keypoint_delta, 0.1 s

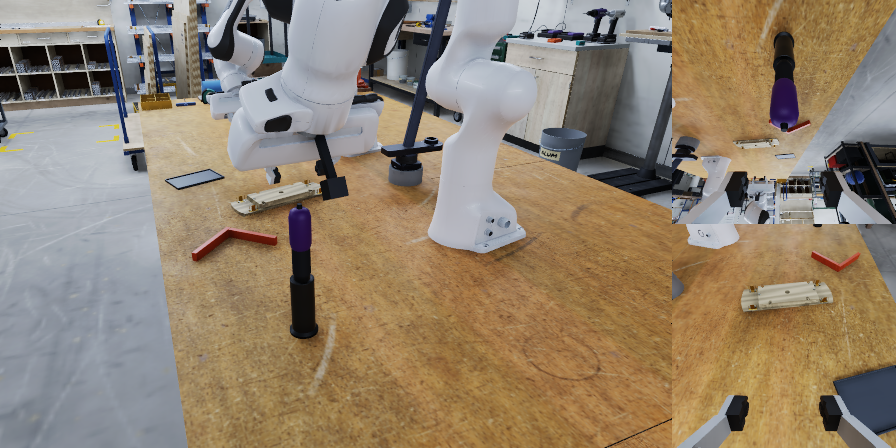R -267 359 1451, 35 65 -68, -89 0 -46, 60. L -54 228 645, -22 87 43, -89 0 -45, 60. Camera 509, 0 44 90, 100 0 0

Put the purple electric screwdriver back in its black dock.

R500500500 L501498500499500500499500500
